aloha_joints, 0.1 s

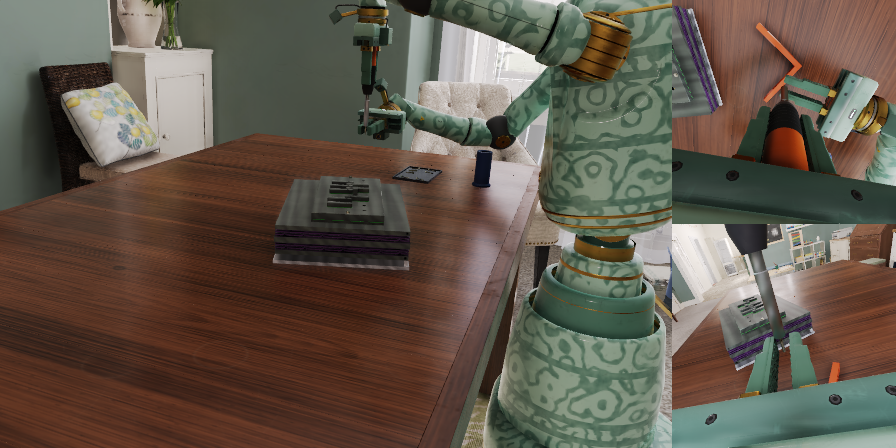R joints 46 10 -30 80 117 -70 -49, 562 51 147, 9 99 -11, 100 -9 -1, 13. L joints 119 15 -95 75 144 -114 98, 559 59 266, 0 0 -100, 0 -100 0, 30. Torso joints 245. Base. Camera 107 1447 391, 33 -89 -31, -93 -36 4
[2.072, 0.254, -1.665, 1.304, 2.511, -1.996, 1.704, 0.27, 0.796, 0.173, -0.531, 1.402, 2.049, -1.228, -0.851, 0.12, 0.245, 0.000, 0.000, 0.000]

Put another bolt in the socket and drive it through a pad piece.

[2.074, 0.254, -1.665, 1.303, 2.513, -1.998, 1.705, 0.00, 0.795, 0.174, -0.531, 1.406, 2.047, -1.227, -0.848, 0.12, 0.245, 0.000, 0.000, 0.000]
